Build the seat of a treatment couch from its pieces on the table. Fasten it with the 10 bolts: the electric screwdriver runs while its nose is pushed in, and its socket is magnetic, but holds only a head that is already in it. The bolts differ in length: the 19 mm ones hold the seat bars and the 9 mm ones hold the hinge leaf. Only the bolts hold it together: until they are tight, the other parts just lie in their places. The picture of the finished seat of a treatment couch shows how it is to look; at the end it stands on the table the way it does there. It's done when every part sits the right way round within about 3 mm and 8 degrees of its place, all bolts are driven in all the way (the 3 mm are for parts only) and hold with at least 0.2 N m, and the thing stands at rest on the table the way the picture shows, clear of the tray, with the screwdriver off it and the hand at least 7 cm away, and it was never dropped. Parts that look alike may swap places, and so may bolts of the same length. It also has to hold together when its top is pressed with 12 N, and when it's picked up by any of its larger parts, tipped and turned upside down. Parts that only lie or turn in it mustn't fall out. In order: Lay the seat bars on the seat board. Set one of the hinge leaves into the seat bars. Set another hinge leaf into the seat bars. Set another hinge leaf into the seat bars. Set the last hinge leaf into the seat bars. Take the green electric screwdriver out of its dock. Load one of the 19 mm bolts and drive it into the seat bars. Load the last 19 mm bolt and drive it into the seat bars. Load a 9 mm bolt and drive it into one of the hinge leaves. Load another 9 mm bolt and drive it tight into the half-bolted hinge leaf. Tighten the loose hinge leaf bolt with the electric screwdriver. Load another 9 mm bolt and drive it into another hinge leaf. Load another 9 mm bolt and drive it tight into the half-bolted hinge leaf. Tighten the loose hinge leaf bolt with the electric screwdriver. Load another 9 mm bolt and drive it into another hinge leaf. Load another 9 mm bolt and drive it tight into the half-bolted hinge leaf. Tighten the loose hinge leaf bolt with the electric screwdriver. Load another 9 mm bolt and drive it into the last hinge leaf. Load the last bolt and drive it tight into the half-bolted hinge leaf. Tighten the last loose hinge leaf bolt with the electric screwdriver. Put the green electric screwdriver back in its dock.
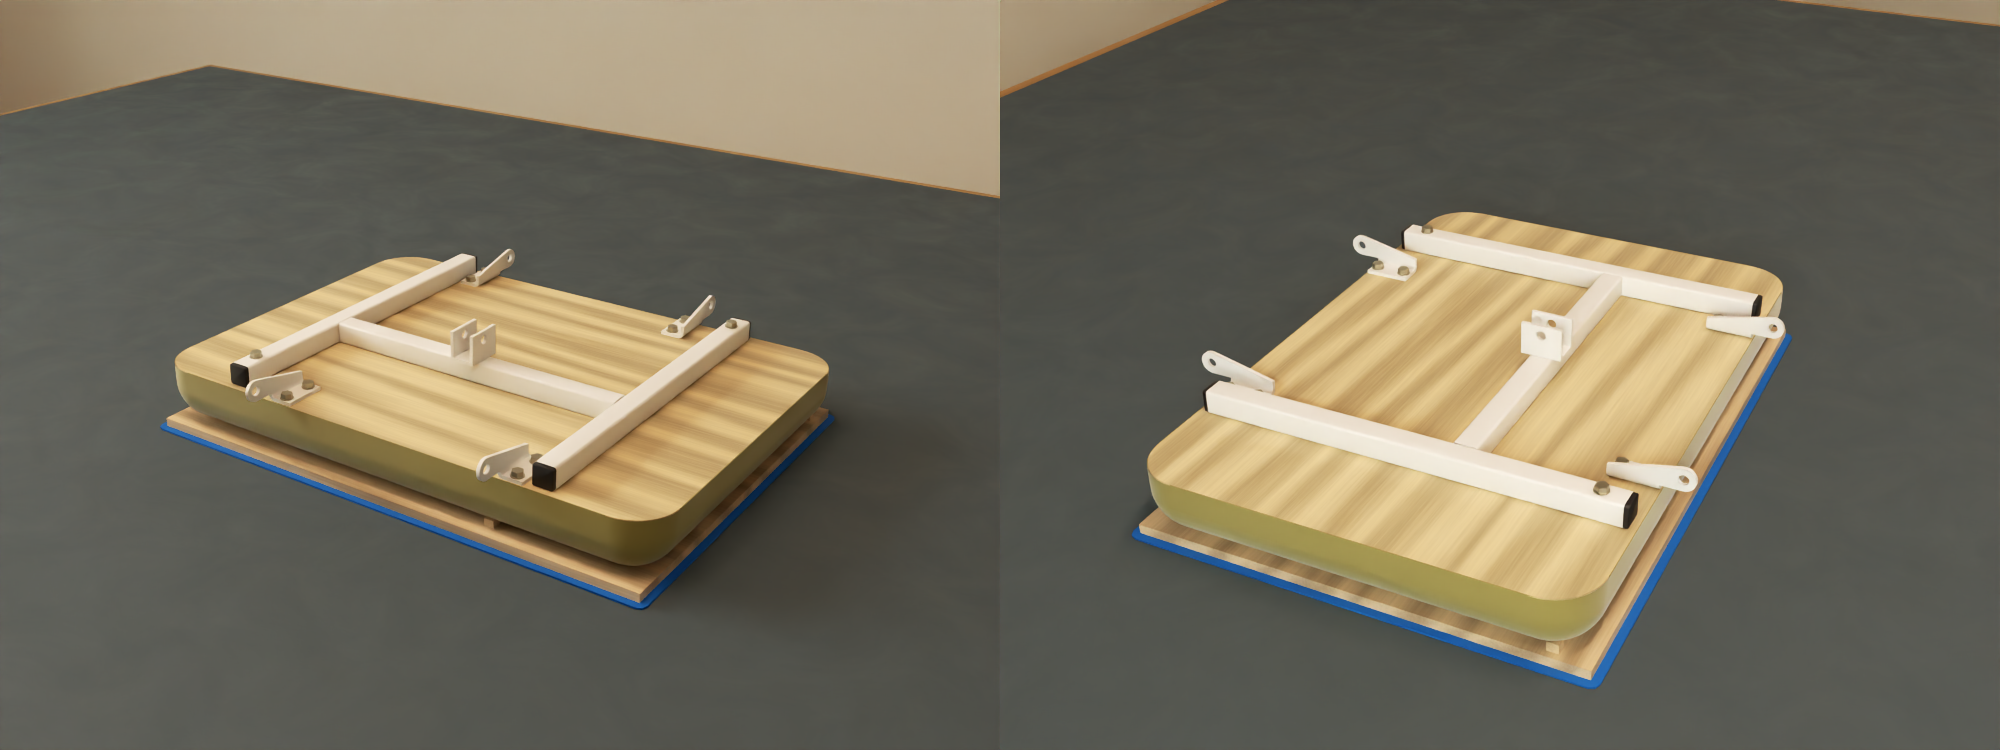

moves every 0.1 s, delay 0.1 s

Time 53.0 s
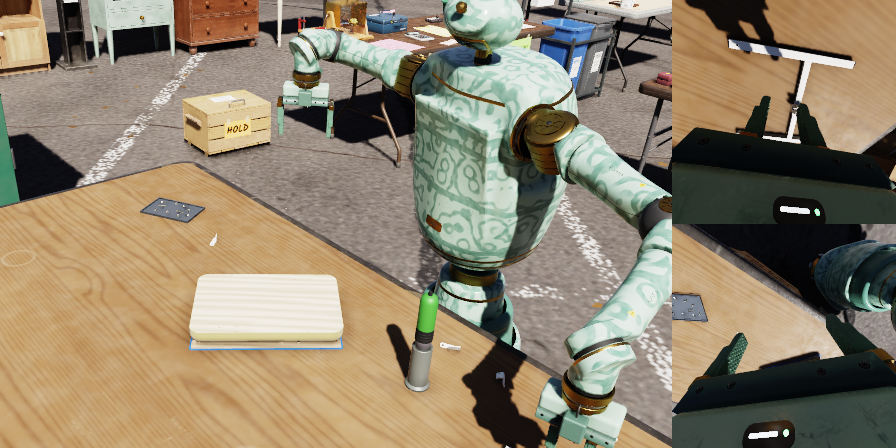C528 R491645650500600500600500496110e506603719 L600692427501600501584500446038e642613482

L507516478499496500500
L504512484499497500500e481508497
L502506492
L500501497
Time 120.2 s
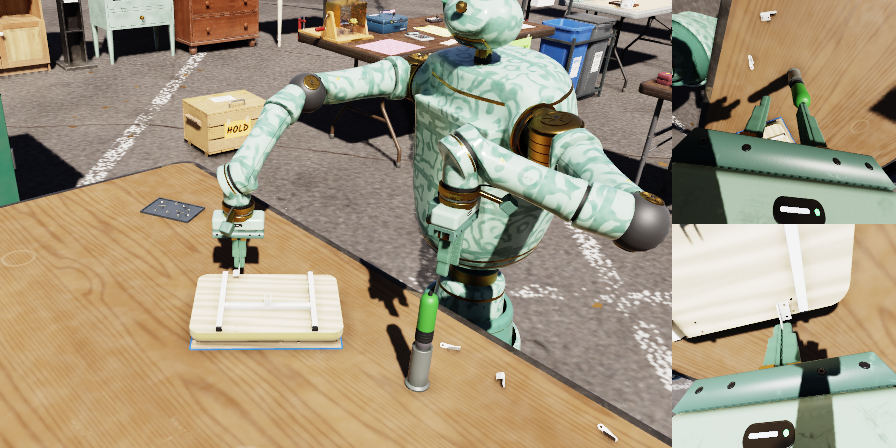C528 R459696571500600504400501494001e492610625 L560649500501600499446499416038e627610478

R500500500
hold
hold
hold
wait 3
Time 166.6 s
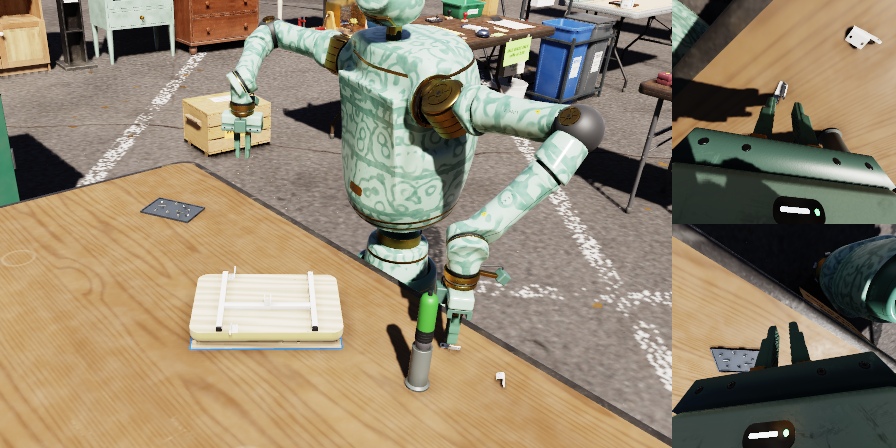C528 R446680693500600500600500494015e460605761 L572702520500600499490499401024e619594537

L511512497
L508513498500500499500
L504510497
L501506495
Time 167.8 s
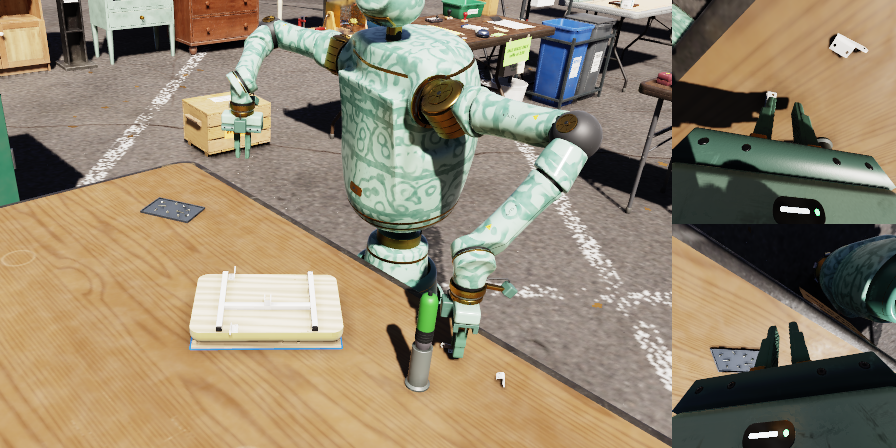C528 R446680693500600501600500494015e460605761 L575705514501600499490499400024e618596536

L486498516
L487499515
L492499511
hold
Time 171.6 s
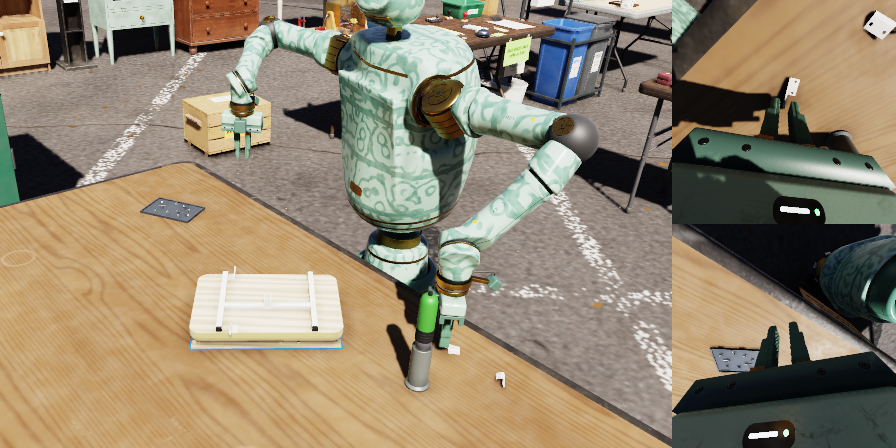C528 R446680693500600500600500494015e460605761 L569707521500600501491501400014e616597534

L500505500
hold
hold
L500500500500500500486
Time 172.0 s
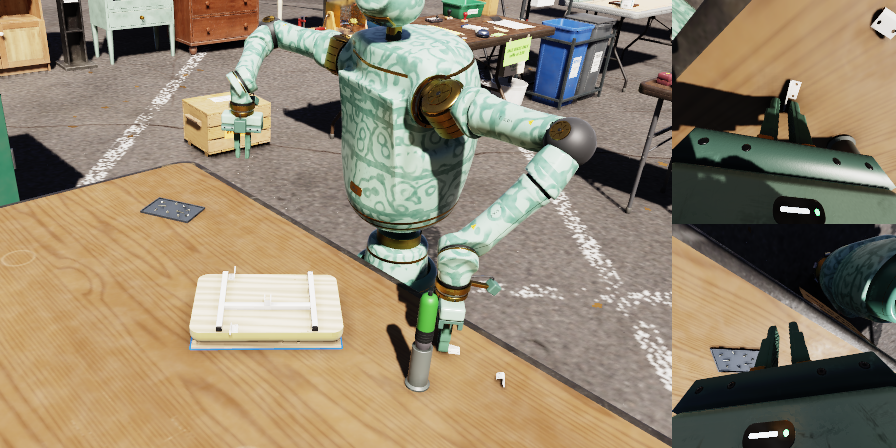C528 R446680693500600500600500494015e460605761 L569709521500600500491500400014e615599533

hold
hold
hold
hold
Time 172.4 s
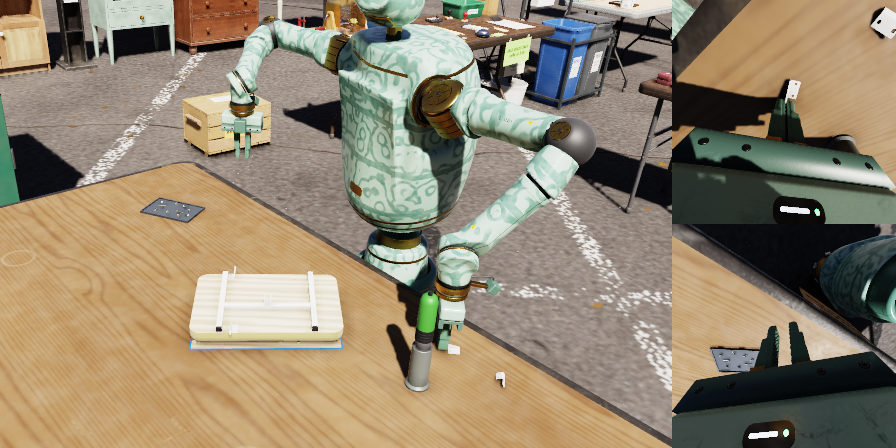C528 R446680693500600500600500494015e460605761 L569709521500600500491500400001e615599533

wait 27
L500498500
L500489500500501500500
L498478501500503500500
L491466506500509500500
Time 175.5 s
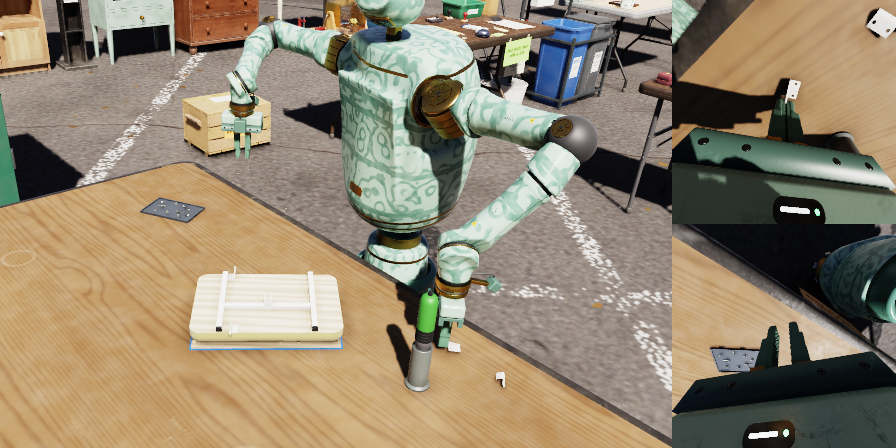C528 R446680693500600501600500494015e460605761 L569706521500600500490500401001e615598534

L482461511500516500500e509490509
L468470514500521500500
L456484514500523500500
L449495515501523500500
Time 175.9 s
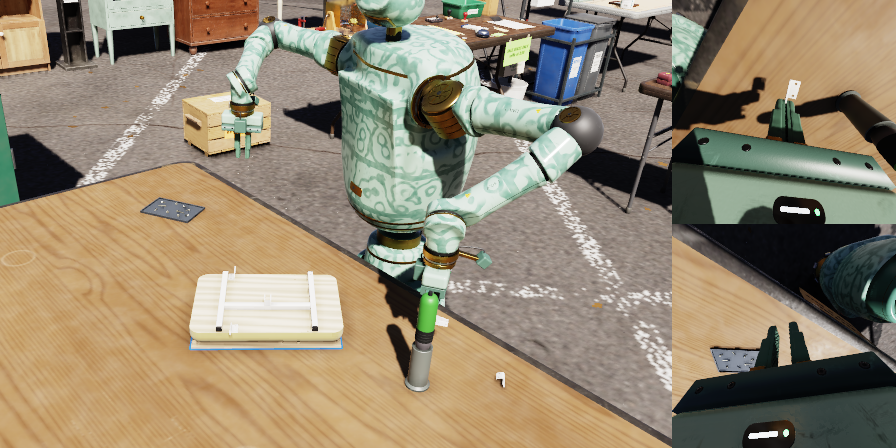C528 R446680693500600500600500494015e460606761 L559693526500600500467500406001e618594536

L447499516501522500500
L448499518500521500500
L450499520500521500500
L452499526500522500500
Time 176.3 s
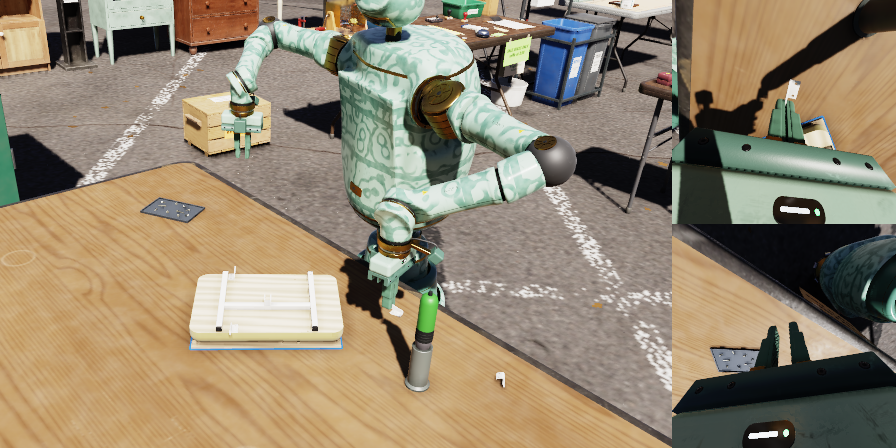C528 R446680693500600501600500494015e460605761 L538692532501600500439501421001e605606527

L454499530500522501500
L458499535500522501500
L462499538500522500500
L465500542500521500500e452523498
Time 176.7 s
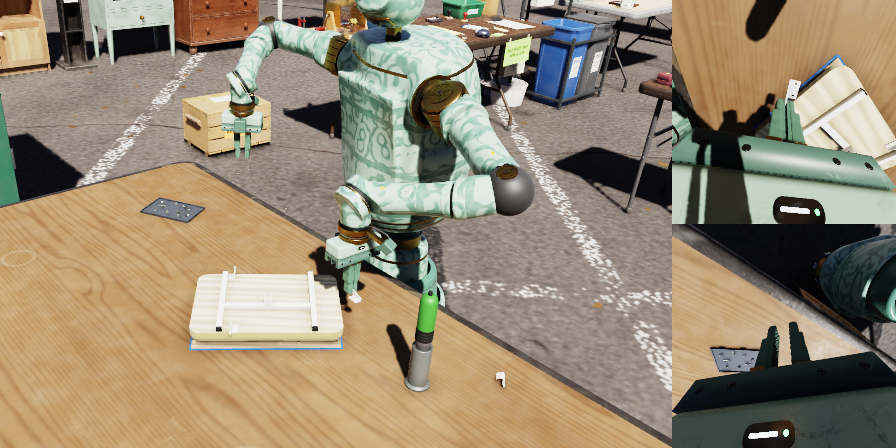C528 R446680693500600501600500494015e460605761 L519692545501600501417501444001e588619522

L467500543500521500500
L468500543501521501500
L469500543501520501500
L473504537500518500500
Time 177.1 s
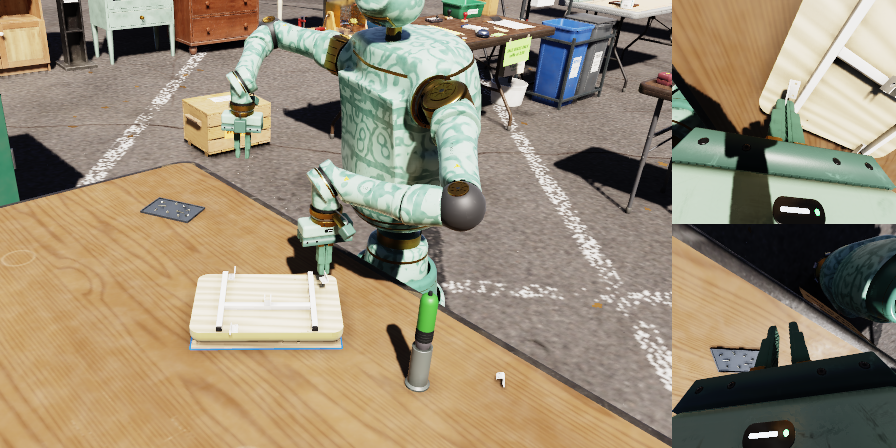C528 R446680693500600501600500494015e460605761 L505692563501600501404501472001e567629523

L477508529500516500500
L484511518501512501500
L490511509501508501500
L496507504
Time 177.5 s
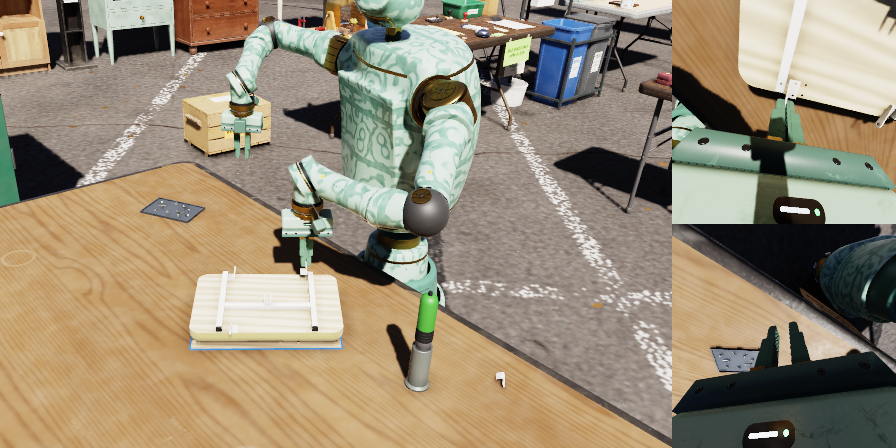C528 R446681693500600501600500494015e460605761 L496696573501600501400501493001e552635527

hold
L500500500
hold
hold
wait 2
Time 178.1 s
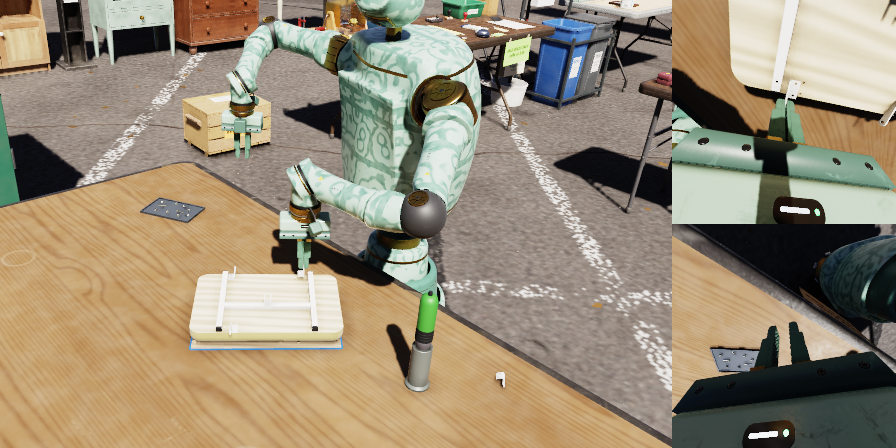C528 R446680693500600500600500494015e460605761 L495697574501600501400501494001e551637528

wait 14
L498500500
L494502499499500500500
L492504499
L494504500
L497503500
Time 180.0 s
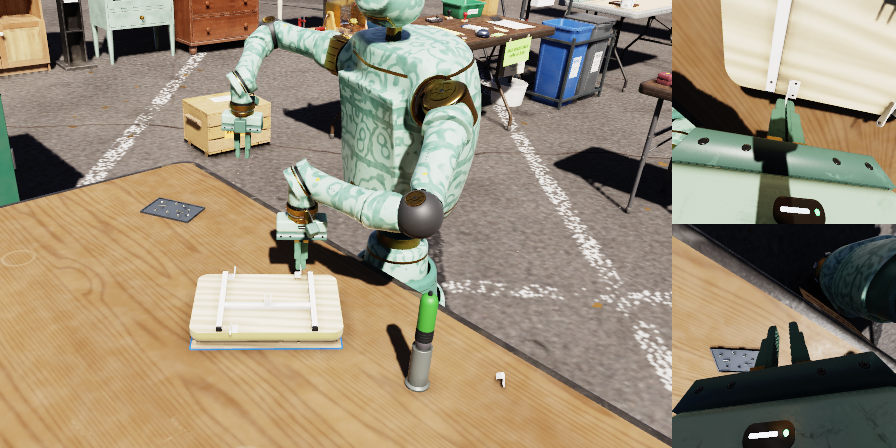C528 R446680693500600500600500494015e460605761 L493698573501600500400501494001e549637529

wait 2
L500500500
hold
L501501500
L501501500500500500515
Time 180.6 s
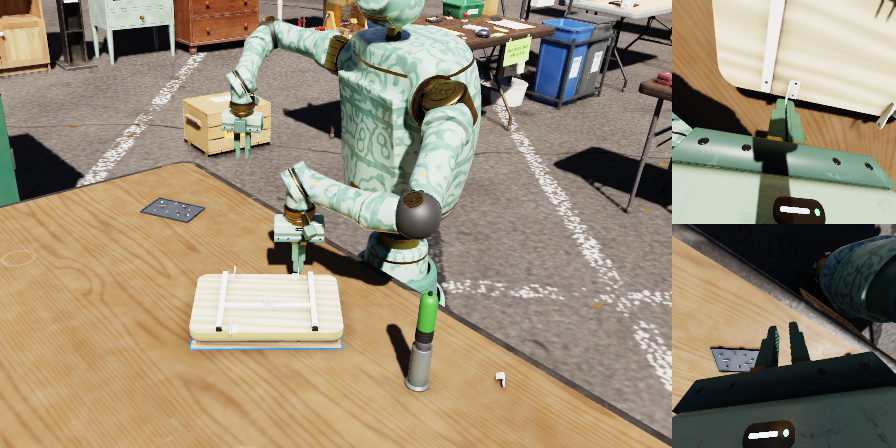C528 R446680693500600500600500494015e460605761 L492699573501600500400501494001e549638529

hold
hold
hold
L500499500
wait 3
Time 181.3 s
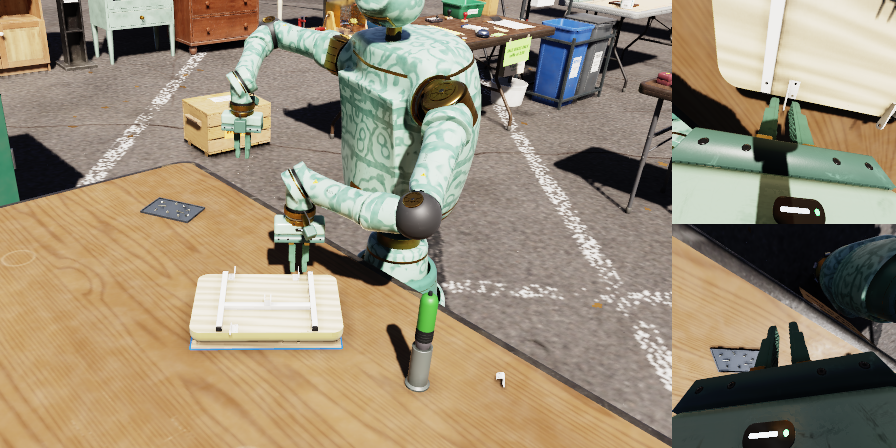C528 R446680693500600500600500494015e460605761 L492700573501600500400501494016e549638529

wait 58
L500494500
L501486500
L505484493500495500500
L512489483500489500500
L521494472500482499500
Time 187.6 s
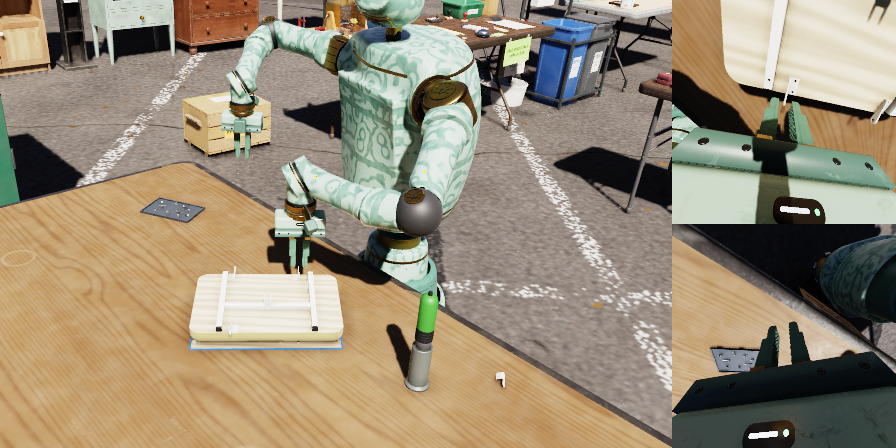C528 R446680693500600500600500494015e460605761 L493695572501600500400501492016e550635528

L528498463499477499500
L531499458499474500500
L532499457500472500484
L534499459500472500500
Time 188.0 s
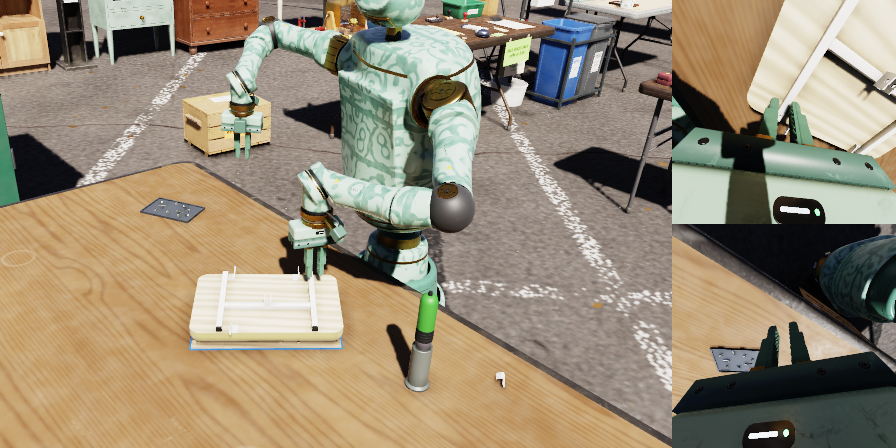C528 R446680693500600500600500494015e460605761 L503694558501600500408501462016e565629523

L536499461500471499500
L540499465500471499500
L543499468499470500500
L547500474499470500500
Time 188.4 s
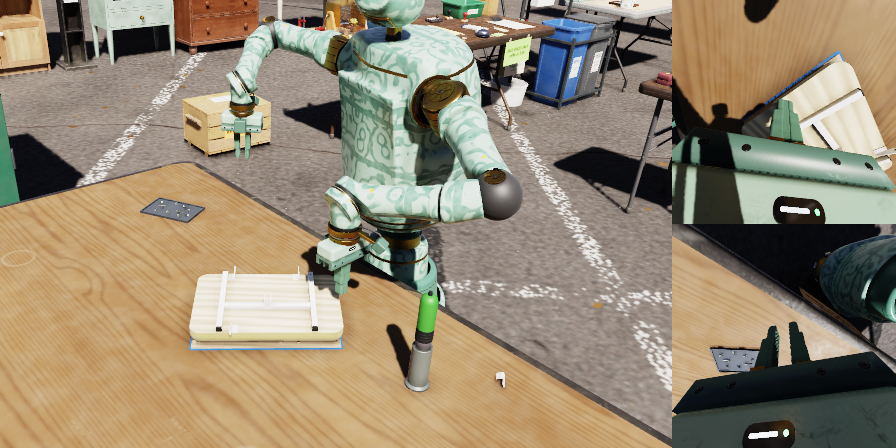C528 R446680693500600500600500494015e460605761 L518694542501600501431501427000e585620522

L550500480500470500500
L552500486500471500500
L553499491500472499500
L553499493500472499500e535468521
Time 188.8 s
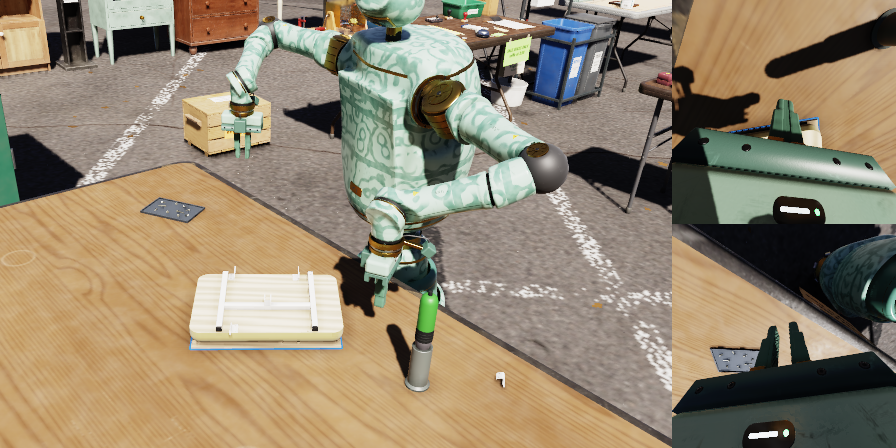C528 R446680693500600500600500494015e460605761 L539694533500600500469500405000e604607527

L553500494500472500500
L550500491500472500500
L549499484500470500500e524475523
L546500475500469500500
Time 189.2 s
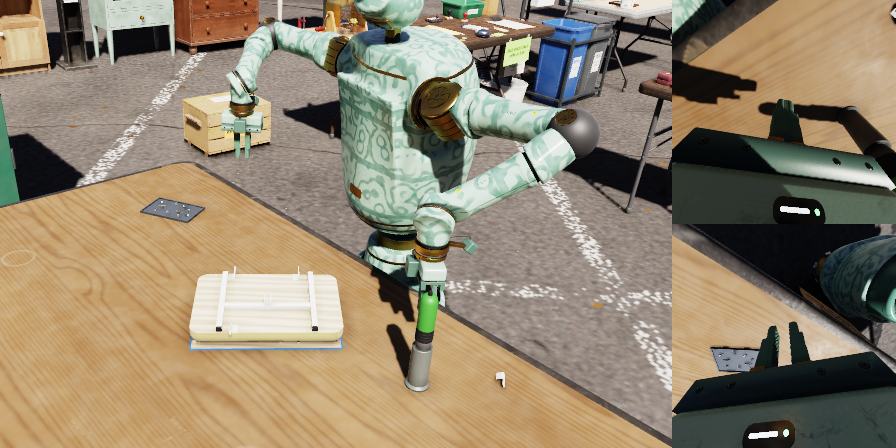C528 R446680693500600500600500494015e460606761 L561694530500600500509500400000e617594536

L542499468500470500500
L537500461500471499500
L531500456500471499500e503500503
L527501455500472500500
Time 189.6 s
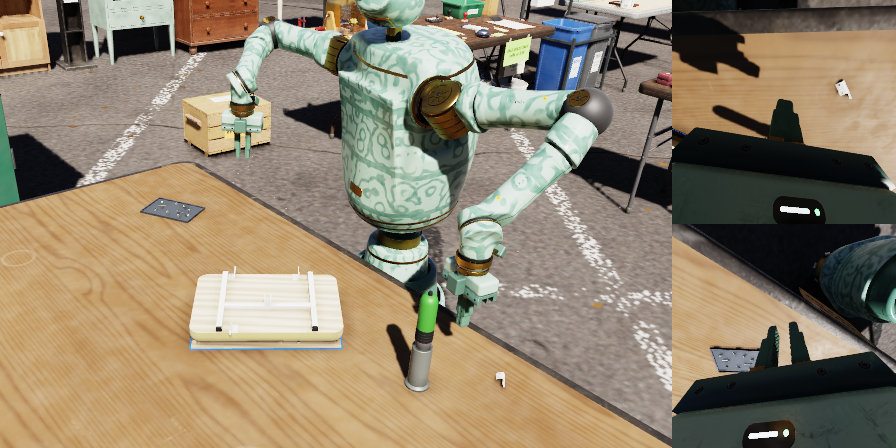C528 R446680693500600500600500494015e460606761 L579694517500600500551500414000e623587543

L525501455500472500500
L524508461499474500500
L521517471499477500500
L517521481499481499500
